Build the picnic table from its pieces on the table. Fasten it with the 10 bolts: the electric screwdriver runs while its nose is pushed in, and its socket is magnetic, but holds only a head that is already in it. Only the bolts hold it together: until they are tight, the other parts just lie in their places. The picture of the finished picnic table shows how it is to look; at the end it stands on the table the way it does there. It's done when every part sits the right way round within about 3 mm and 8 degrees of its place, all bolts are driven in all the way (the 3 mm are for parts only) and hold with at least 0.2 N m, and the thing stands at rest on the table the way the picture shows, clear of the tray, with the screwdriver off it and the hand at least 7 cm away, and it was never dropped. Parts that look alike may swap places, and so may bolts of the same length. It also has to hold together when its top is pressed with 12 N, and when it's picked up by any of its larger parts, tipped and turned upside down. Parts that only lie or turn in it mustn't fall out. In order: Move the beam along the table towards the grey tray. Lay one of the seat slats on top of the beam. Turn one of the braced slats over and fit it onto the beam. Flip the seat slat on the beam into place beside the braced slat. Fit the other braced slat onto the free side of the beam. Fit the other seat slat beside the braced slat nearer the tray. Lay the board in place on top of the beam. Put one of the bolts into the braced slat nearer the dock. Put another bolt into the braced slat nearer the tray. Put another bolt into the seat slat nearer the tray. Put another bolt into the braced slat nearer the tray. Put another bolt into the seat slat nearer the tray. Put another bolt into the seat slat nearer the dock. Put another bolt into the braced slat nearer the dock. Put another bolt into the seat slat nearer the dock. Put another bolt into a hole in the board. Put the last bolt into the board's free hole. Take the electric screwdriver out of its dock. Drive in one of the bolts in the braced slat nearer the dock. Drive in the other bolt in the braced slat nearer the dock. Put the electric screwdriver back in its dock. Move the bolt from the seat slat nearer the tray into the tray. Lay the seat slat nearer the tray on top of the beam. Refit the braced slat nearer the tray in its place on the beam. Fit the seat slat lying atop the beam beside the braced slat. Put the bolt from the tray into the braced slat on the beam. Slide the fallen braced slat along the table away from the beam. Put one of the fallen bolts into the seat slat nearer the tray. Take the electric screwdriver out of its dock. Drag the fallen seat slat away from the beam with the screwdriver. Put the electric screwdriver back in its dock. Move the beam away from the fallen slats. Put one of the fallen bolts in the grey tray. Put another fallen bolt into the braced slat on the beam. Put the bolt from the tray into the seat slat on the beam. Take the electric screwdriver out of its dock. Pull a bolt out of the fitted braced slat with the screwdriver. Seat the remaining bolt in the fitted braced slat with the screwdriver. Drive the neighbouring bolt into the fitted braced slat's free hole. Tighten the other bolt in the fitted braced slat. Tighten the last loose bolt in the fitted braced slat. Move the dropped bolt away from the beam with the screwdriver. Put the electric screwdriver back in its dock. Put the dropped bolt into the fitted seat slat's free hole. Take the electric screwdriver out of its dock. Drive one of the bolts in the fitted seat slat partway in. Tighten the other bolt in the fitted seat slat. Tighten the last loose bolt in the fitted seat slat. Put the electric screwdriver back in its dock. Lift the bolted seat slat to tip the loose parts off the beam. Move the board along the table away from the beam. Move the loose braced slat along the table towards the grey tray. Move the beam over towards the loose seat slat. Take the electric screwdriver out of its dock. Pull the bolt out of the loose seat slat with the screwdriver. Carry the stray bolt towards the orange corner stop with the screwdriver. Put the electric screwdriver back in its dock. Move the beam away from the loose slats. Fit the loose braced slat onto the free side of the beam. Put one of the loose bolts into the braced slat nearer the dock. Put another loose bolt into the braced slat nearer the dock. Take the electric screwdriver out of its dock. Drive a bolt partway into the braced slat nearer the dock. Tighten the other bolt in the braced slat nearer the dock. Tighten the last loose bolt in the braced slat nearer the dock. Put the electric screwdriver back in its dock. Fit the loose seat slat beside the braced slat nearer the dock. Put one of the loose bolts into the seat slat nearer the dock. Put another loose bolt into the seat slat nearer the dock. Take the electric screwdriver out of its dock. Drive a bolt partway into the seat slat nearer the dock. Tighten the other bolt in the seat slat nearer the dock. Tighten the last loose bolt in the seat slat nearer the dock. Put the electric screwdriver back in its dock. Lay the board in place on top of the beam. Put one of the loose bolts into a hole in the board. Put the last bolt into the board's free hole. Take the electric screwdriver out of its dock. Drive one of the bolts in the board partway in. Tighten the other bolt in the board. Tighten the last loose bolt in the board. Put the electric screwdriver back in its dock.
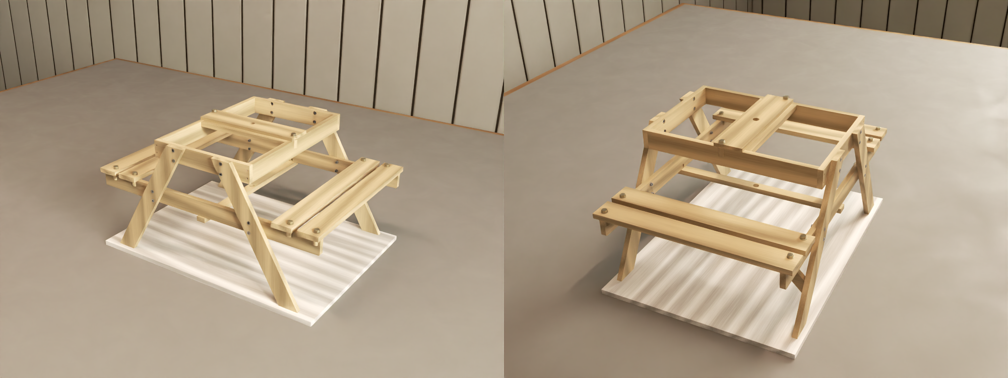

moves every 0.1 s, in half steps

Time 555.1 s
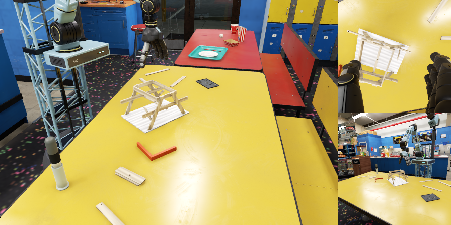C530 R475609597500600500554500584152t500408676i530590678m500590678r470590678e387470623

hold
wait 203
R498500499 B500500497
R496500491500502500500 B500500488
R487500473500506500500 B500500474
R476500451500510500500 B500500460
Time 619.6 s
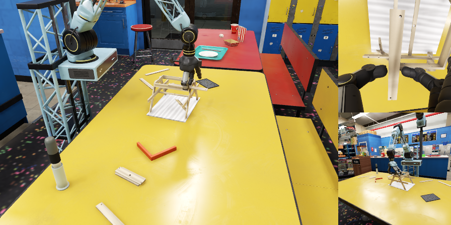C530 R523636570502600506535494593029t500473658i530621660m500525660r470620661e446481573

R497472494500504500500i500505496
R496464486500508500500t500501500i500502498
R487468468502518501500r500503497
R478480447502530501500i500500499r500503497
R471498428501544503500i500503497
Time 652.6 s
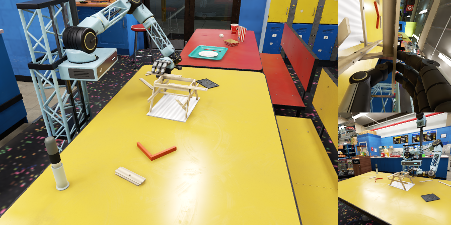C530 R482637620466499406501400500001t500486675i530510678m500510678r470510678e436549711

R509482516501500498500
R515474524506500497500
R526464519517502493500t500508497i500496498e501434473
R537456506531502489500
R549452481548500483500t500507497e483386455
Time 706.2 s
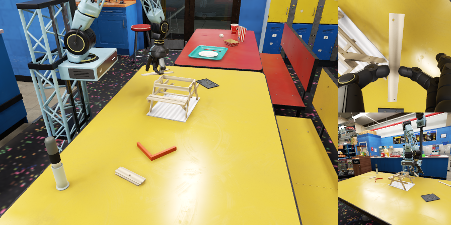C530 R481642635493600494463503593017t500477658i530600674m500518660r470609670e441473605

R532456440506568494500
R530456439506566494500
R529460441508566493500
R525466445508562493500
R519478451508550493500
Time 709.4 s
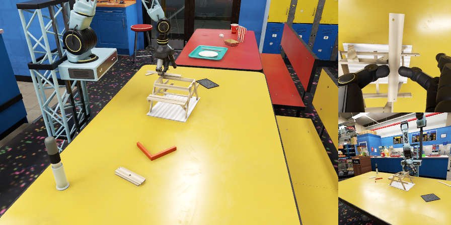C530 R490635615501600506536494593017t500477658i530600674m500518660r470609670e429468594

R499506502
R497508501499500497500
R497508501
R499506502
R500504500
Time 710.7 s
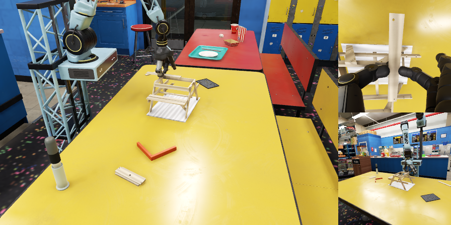C530 R489637616502600506536494593017t500477658i530600674m500518660r470609670e431469595

Rt500501500m500499500r500501500
Rt500499500m500501500r500501500
hold
Rt500498500m500502500
Rt500498500m500502500
Rt500495500i500512493m500506500r500508494
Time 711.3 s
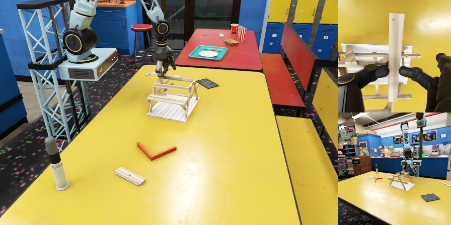C530 R489637616502600506536494593020t500476658i530600674m500520661r470608670e431469595

Rt500496500i500516490r500507495
Ri500516489r500513490
Rt500499500i500513490r500509492
Ri500509492r500509492
Ri500506495r500506495
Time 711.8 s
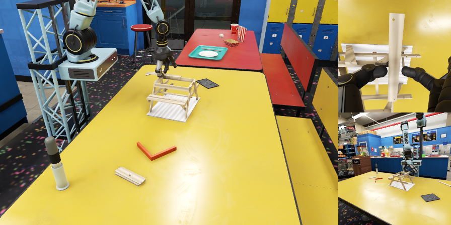C530 R489637616502600506536494593029t500472658i530621660m500525661r470620661e431469595

R500498500i500504497
R500488500
R501476498
R499464497
R499462497
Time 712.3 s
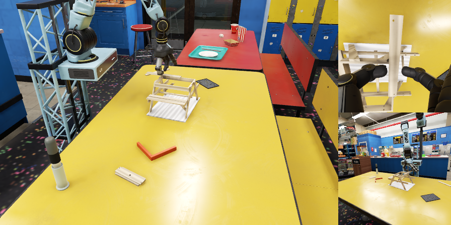C530 R489632615503600506536494593029t500472658i530625657m500525661r470624657e426467595

R500466500
R500478500
R500490500
hold
hold
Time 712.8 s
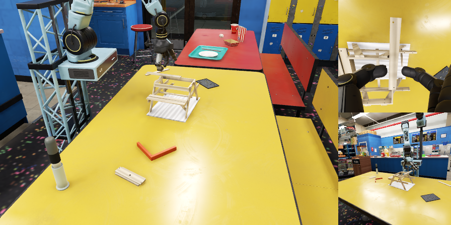C530 R489627615503600506536493593029t500472658i530625657m500525661r470624657e421465595

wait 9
Rt500500501m500501500
Rt500492509i500494505m500508507r500495504
Rt500471519i500486511m500530518r500485511
Rt500452519i500474517m500546518r500474517
Rt500448510i500475515m500550510r500473516
Ri500479511r500480511
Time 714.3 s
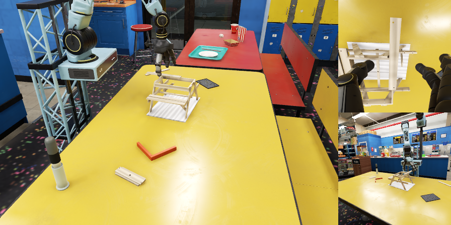C530 R489627615502600506536494593116t500430679i530602673m500569681r470601673e421465595

Rt500481498r500489505
Rt500489497m500510498
hold
hold
hold
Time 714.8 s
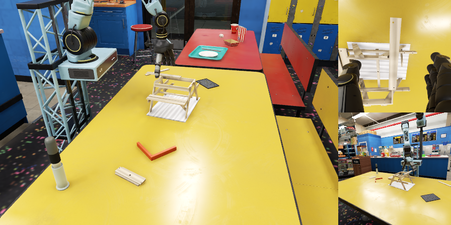C530 R489627615502600506536494593152t500407676i530591678m500590678r470590678e421465595

hold
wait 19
R500498500499502502500t500504500i500496500m500497500r500497500
R502494501496504507500t500508500i500493500m500493500r500493500
R502488505494510515500t500510500i500490500m500490500r500491500
R501482507490518522500t500510500i500490500m500490500r500490500
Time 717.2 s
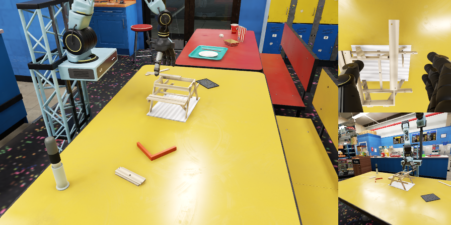C530 R489625616495600503542499591142t500416676i530581679m500581679r470582679e422465596

R502478510483526527500t500509500i500490500m500490500r500490500
R502474513478530533500t500508499i500490499m500490499r500490499
R501474514470530534500t500507499i500490499m500490499r500490499
R502476513465528531500t500506500i500490500m500490500r500490500
R500478513460526528500t500507500i500490500m500490500r500489500
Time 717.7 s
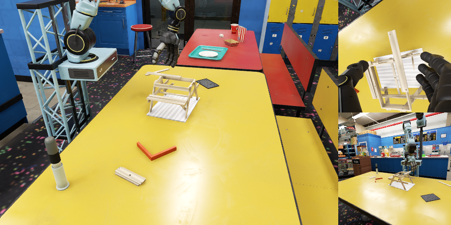C530 R489618619466593484560535572116t500427676i530566678m500566678r470566678e434470603

R500482513457524525500t500508500i500489500m500489500r500489500
R499488515454520518500t500509500i500488500m500488500r500488500
R497492514450518514500t500509500i500488500m500488500r500489500
R498494512447516510500t500509500i500488500m500488500r500488500
R501498512447512506500t500510500i500489500m500489500r500488500
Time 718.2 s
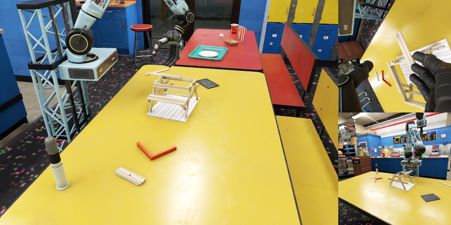C530 R488615621449573454564568537086t500438676i530548678m500548678r470548678e450480617

R499500511447508501500t500510500i500489500m500489500r500488500
R496504512445506498500t500510500i500489500m500488500r500489500
R496506512445506493500t500510500i500488500m500488500r500489500
R496510512445502489500t500511500i500488500m500488500r500488500
R495510509446498487500t500511500i500488500m500488500r500488500
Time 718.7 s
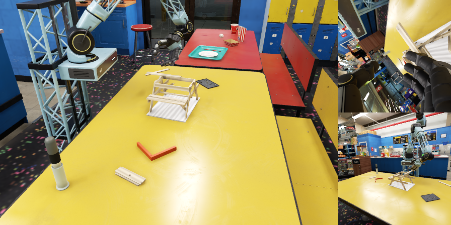C530 R487615623449549429568573501058t500451676i530533678m500533678r470533678e459492636

R494512511448496483500t500512500i500490500m500490500r500490500
R497514510450496480500t500512500i500495500m500495500r500495500
R495514509449494477500t500512500i500496500m500497500r500496500
R495516509450490475500t500512500r500498500
R495518509452488475500t500501500i500499500r500499500
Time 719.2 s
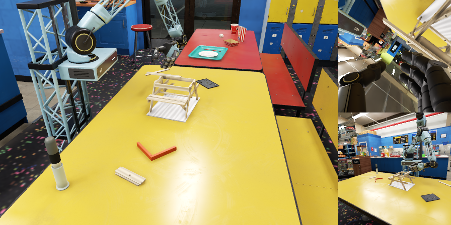C530 R487619626460516410583548472031t500469676i530523678m500523678r470523678e463506658

R495518509456486472500t500506498i500496499m500495499r500496499
R494520506457484470500t500514495i500492497m500491497r500492497
R494520506457484470500t500521492i500489496m500489496r500489496
R494520506460482469500t500517494
R495520504462480466500t500508498i500497500m500497500r500497500
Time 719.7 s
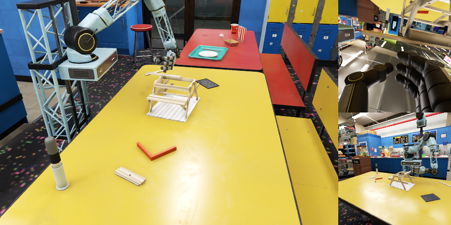C530 R486623627475488404596510473002t500487670i530513674m500513674r470513674e461523678

R493520505463478467500t500490506i500509504m500509504r500509504
R495520504467478469500e474572570
R498518504470480471500i500508502m500508502r500508502e454576582
R499514502478486477500e447570578
R498508504485490485500e456552556
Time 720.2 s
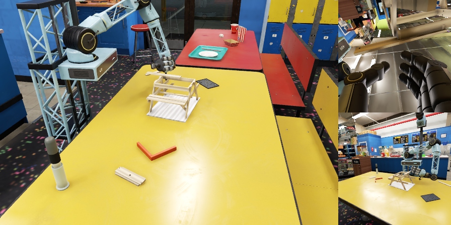C530 R485627628484468407597480490022t500476676i530522678m500522678r470522678e452543698

R500504500492494494500
R498502499496496498500
hold
hold
hold
hold
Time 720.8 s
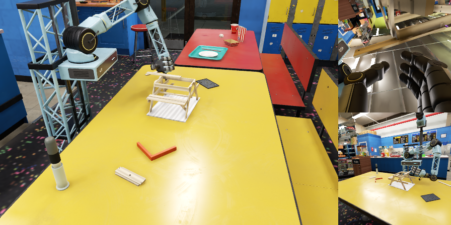C530 R485628629486465407597476494023t500476676i530522678m500522678r470522678e449546702

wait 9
Rt500499500i500501500m500501500r500501500
Rt500490504i500514504m500510503r500514504
Rt500471507i500547505m500532506r500547505
Rt500446504i500577493m500551504r500577494
Rt500441497i500582477m500552498r500582478
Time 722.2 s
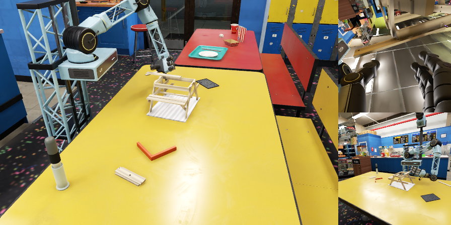C530 R485628629486465407597476494097t500441683i530580681m500561685r470581681e449546702

Rt500459494i500558475m500540494r500558474
Rt500478494m500521494
Rt500488496i500512491m500509497r500512490
hold
Rt500497499r500502498
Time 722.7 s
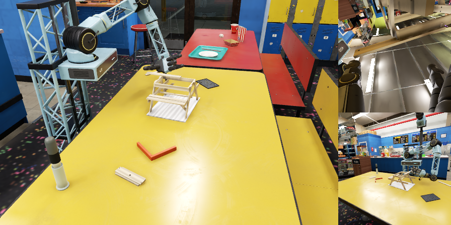C530 R485628629486465407597476494152t500406676i530625657m500590678r470624657e449546702

hold
Rt500501500
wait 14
R501498498502502501500t500502500m500497500
R501498498507504504500t500506500m500494500
R501496498511508508500t500509500m500491500
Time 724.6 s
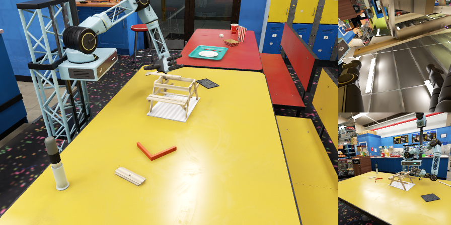C530 R485628628485467407597478492152t500410677i530625657m500587679r470624657e449545701

R502492496518512517500t500510499m500490499
R503490495528518524500t500510499m500490499
R504488493535522528500t500508499m500490499
R505486491536522531500t500507500m500490500
R504486493540522531500t500506500m500490500
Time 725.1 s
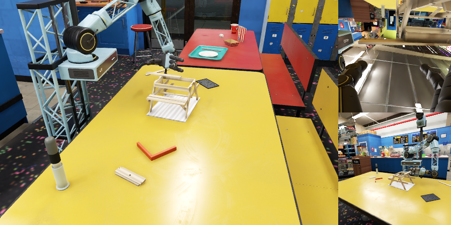C530 R486625627475487404596505474123t500424676i530625657m500571678r470624657e455530689

R504488493543520530500t500507500m500489501
R506486492543518530500t500507499m500489500
R507488490544516528500t500508499m500488500
R506486489545514526500t500508500m500488500
R506486489548512525500t500508500m500488499
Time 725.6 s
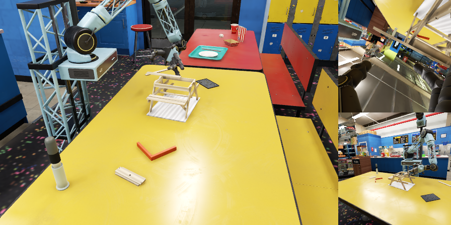C530 R487623625460516410585544470096t500434676i530625657m500554678r470624657e460512669

R506488489550510525500t500509500m500488494
R507490488552506521500t500509500m500489489
R504490488551504518500t500510500m500489485
R503490490552502517500t500510500m500490488
R506492489553500515500t500509498m500490493
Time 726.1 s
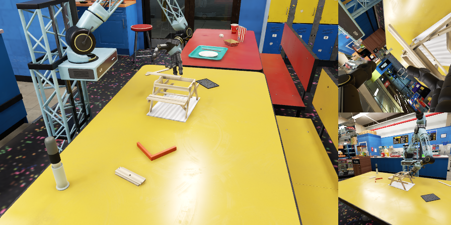C530 R488621623450543425573568491068t500445676i530625657m500536665r470624657e459496647

R506492489553496510500t500510492m500490497
R504494488554494506500t500511487m500494499
R503496486553490503500t500511484m500496500
R506498485552488501500t500510488m500498500
R503500486551486498500t500509494
